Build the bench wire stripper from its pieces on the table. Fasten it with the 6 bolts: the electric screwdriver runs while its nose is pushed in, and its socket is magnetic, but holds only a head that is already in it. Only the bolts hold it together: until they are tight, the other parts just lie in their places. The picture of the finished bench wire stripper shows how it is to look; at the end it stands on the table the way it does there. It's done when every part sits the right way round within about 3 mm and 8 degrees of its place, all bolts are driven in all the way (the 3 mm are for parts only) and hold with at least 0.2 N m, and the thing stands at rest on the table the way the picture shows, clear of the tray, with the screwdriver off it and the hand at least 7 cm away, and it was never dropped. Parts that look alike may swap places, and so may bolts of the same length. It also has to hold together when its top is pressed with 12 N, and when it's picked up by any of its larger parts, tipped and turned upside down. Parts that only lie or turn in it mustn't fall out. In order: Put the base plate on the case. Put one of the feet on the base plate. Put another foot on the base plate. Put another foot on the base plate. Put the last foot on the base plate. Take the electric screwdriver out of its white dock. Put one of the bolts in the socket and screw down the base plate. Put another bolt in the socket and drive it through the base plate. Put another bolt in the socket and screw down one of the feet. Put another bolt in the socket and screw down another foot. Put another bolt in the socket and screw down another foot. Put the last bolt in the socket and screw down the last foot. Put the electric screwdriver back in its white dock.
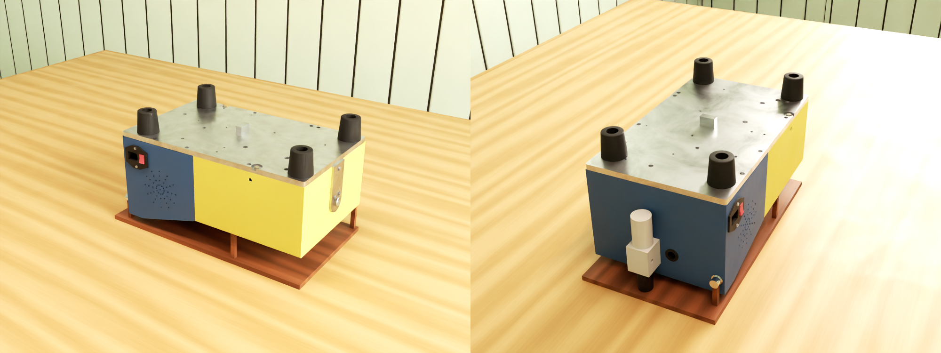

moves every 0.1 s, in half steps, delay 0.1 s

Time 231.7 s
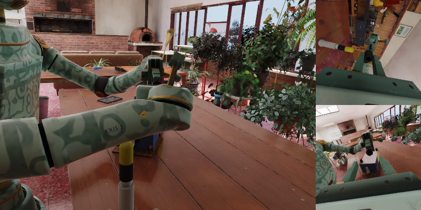C517 R499536400492511599600506507062e437538318 L499537423506512401499401487024e440561512

R477522473446506517500 L492540549553502493500
R477522473444508518500 L491542552555504494500
R476520472444510518500 L492542554556506496500
R476520472443512516500 L495542555556506496500
R475520470444514513500 L494542557556506496500
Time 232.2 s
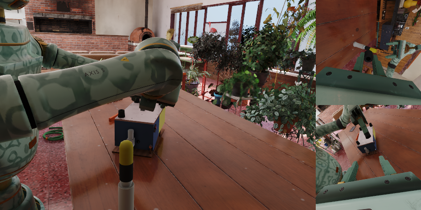C517 R493541393493555584597522493062e434526313 L497548436505556417492418444024e443545525

R475518470444516513500 L492540558556506496500
R475516470443518512500 L492538558555508498500
R477516469444518509500 L492536558555508498500
R477514469446520508500 L493536560555508498500
R476514467445522506500 L493534560555510498500
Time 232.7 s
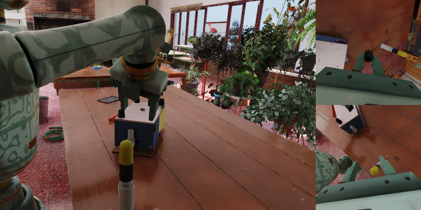C517 R488547385496588548592522466062e435516314 L496559451503589454486455412024e445529528

R476514467445522503500 L492534558555510501500
R478514471449520502500 L494534553550508501500
R481518476458516501500 L495538543541506501500
R486520482470510500500 L495540530530506500500
R490518489482506500500 L496540518516504501500e504514491
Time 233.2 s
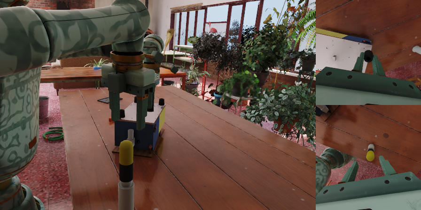C517 R482551378499600507583505444062e437508317 L494569465501600495479495402024e447517524

R493512495491502500500 L497536506507502501500
R497508499 L498526501
L500516500
R498500501500500500500
R498498501
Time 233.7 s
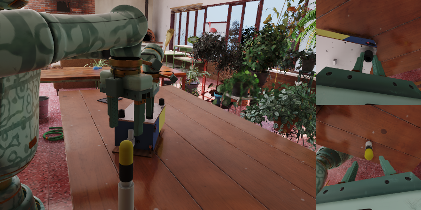C517 R482554376500600501582501443062e438507318 L494576467500600500478500402024e448521522

L497498499
hold
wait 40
L501500502
L503502501502500499500
L505504502
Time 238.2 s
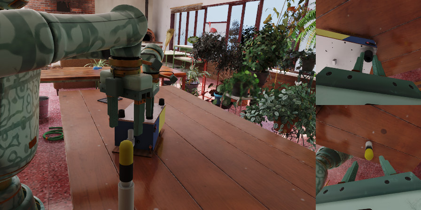C517 R482554376500600501582501443062e438507318 L494576467500600500478500402024e448521523

L505504502
L504504503
L503506501
L501506502
L498506501
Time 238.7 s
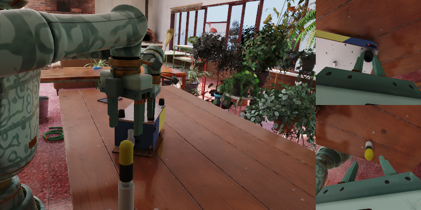C517 R482554376500600501582501443062e438507318 L495577467501600501478501402024e448521522

L498504501
L498498501
hold
hold
hold
